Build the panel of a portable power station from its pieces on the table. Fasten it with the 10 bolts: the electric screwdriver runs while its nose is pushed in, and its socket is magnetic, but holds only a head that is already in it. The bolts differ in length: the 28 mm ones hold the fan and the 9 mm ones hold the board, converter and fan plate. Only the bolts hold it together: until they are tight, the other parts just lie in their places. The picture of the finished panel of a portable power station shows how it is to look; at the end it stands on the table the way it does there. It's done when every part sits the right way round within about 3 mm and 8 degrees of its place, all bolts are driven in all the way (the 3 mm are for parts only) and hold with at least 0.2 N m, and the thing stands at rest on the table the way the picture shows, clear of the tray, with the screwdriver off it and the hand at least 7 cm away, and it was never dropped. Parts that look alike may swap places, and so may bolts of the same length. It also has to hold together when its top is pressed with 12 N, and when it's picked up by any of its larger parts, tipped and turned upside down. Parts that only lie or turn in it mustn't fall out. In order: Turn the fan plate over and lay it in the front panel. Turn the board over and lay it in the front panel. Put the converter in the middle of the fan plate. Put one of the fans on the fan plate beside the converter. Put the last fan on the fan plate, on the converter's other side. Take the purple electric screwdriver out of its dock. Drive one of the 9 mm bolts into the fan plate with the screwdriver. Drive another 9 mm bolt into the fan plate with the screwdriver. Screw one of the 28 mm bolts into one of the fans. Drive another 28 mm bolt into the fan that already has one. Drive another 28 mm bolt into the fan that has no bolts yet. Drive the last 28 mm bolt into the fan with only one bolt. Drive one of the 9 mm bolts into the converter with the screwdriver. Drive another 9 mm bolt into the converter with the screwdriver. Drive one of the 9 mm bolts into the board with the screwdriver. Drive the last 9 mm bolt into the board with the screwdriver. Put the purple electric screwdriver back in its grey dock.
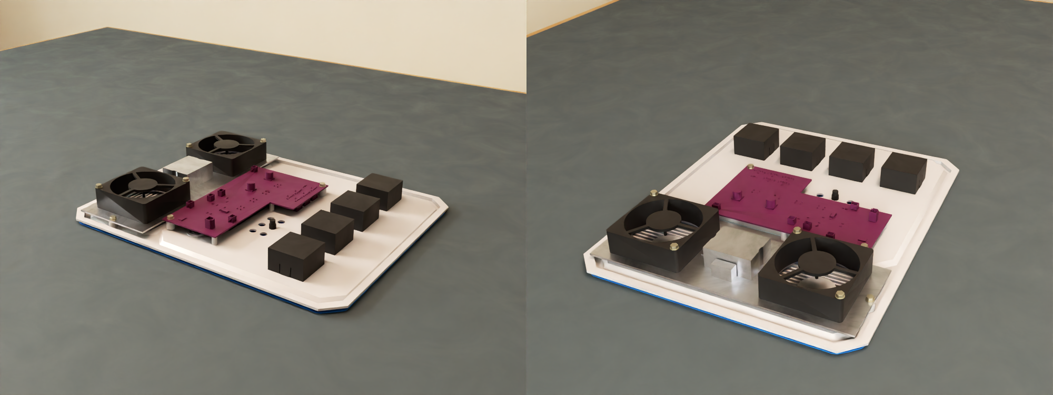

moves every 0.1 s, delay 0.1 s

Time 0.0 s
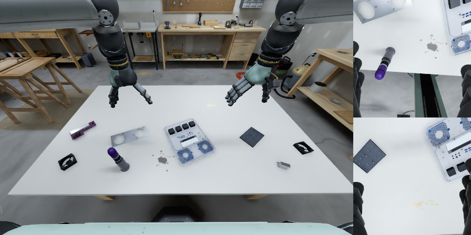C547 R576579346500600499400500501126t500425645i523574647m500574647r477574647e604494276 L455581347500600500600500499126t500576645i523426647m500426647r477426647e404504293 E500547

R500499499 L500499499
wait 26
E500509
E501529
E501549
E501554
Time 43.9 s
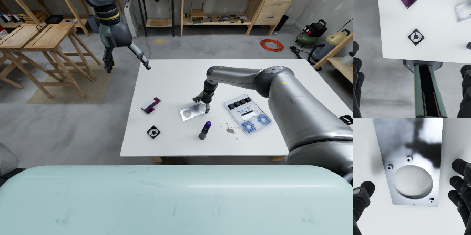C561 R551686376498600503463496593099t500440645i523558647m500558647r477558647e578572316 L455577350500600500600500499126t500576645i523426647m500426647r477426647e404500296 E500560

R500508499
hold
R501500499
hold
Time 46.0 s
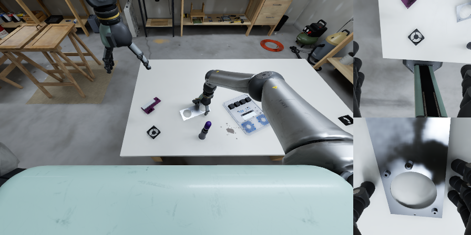C561 R552689376499600502463497593095t500442645i523554647m500554647r477554647e576574316 L455577350500600500600500499126t500576645i523426647m500426647r477426647e405500296 E500560

Rt500511500i500489500m500489500r500489500
Rt500509501i500489500m500489500r500489500
Rt500508501i500489500m500489500r500489500
Rt500510500i500488500m500488500r500488500
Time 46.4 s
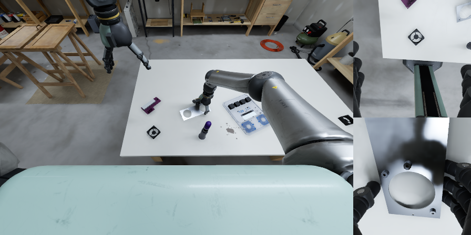C561 R552689376499600502463497593075t500449645i523541647m500541647r477541647e576574316 L455577350500600500600500499126t500576645i523426647m500426647r477426647e405500296 E500560

Rt500511500i500501500m500489500r500489500
Rt500512500i500503500m500495500r500495500
Rt500512500m500500499r500496500
R499500500t500512500m500502500
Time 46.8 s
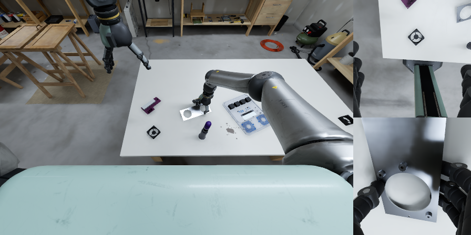C561 R552689376499600502463497593059t500455645i523539647m500532647r477531647e576574317 L455577350500600500600500499126t500576645i523426647m500426647r477426647e405500296 E500560

Rt500512500m500501500r500499500
Rt500512500
Rt500502500i500498500m500498500r500498500
Rt500505499i500496499m500496499r500495499
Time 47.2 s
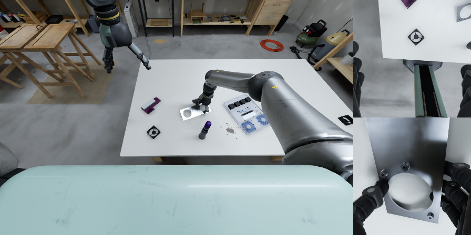C561 R552689376499600502463498593054t500461645i523539647m500533647r477531647e576574317 L455577350500600500600500499126t500576645i523426647m500426647r477426647e405500296 E500560

Rt500508498i500494499m500494499r500493498
Rr500494499
Rt500510499i500495500m500495500r500494499
Rt500510499i500496500m500495500r500494500
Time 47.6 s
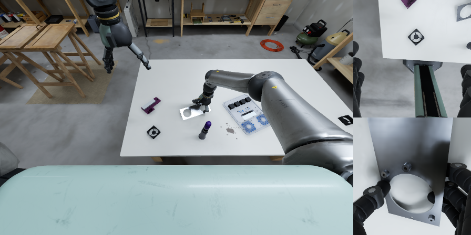C561 R552689376499600502463497593049t500462644i523534646m500529646r477528646e576574316 L455577350500600500600500499126t500576645i523426647m500426647r477426647e405500296 E500560

hold
Rt500511499i500497500r500494500
Rm500497500
Rt500511499i500497500m500496500r500495499
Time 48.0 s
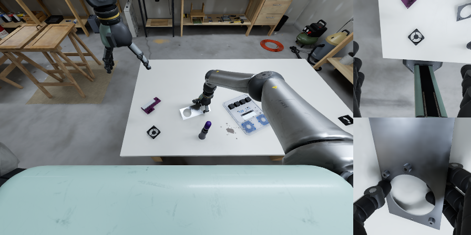C561 R552689376499600502463497593044t500464644i523530646m500526646r477524646e576574317 L455577350500600500600500499126t500576645i523426647m500426647r477426647e405500296 E500560

Rm500496500r500495499
Rt500510498i500497500m500496499r500495499
Rt500508499
R499502500t500504500i500501500m500499500r500499500
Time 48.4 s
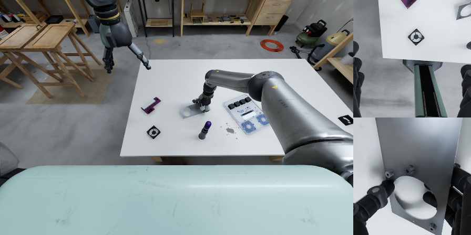C561 R552689376499600502463497593036t500469644i523527646m500523646r477520646e576574317 L455577350500600500600500499126t500576645i523426647m500426647r477426647e405500296 E500560

Rt500502500
Rt500499501m500501501
Rt500498501i500502501r500501501
hold
Rt500498500m500501500
Rt500498501i500501500
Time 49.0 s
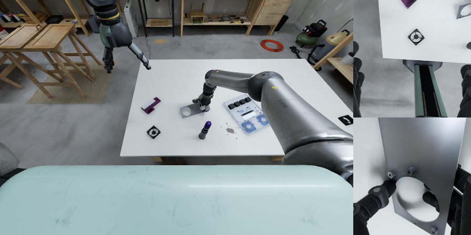C561 R551689376499600503463497593037t500469644i523530647m500524646r477521647e576574316 L455577350500600500600500499126t500576645i523426647m500426647r477426647e405500296 E500560

hold
Rt500498501m500501500
R500501498
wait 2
R499500500502500501500
R499500501504500501500
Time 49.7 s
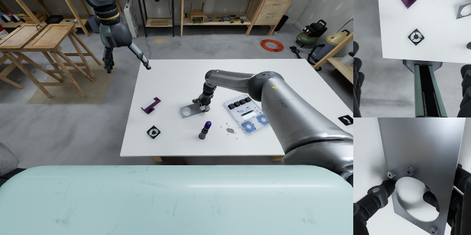C561 R551689376498600503463496593039t500467645i523530647m500525646r477521647e576574316 L455577350500600500600500499126t500576645i523426647m500426647r477426647e405500296 E500560

R498500504506500502500
R497499507507500503500t500502500
R496499510509500504500t500506500i500498500m500498500
R496498512511500505500t500508499r500498499e518498497
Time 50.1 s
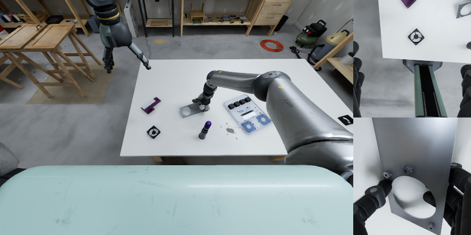C561 R550688380495599512463487592043t500464645i523530647m500524646r477522647e582573316 L455577350500600500600500499126t500576645i523426647m500426647r477426647e405500296 E500560

R495498512512500505500
R494498512512500505500r500497499
R494498512512500505500i500498500m500498500
R495497510511500505500r500498500
